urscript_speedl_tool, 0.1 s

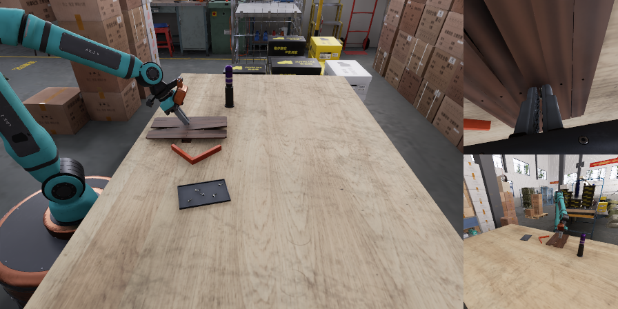R -193 532 990, 51 86 1, -1 0 100, 6. Base. Camera 572, -1 58 82, 100 1 0

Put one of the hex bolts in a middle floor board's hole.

speedl(in_tool([0.000, 0.000, 0.000, 0.00, 0.00, 0.00]), a=5)
rq_move(255)
set_base([0.000, 0.000, 0.00])
